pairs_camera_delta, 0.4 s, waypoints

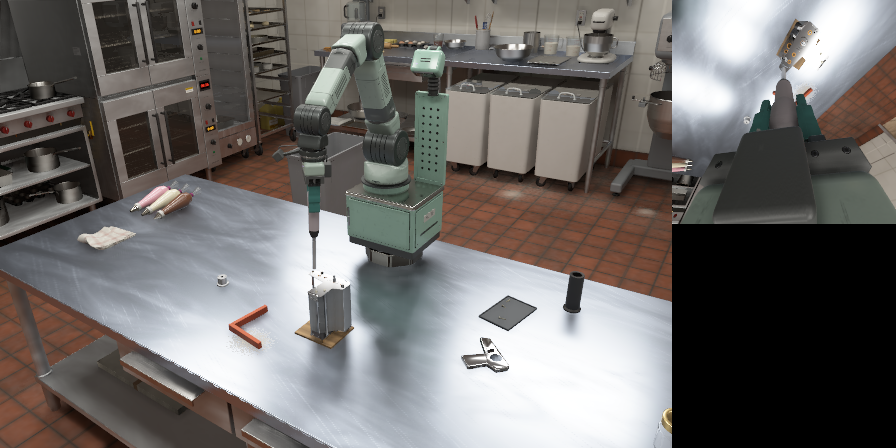R -59 -50 1499, 0 92 39, 13 39 -91, 35. Camera 947, -4 -90 -43

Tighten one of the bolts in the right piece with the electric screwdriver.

position x=+12 y=-3 z=+11 rotation rx=-3.2 ry=-2.1 rz=+3.6 grip=-34
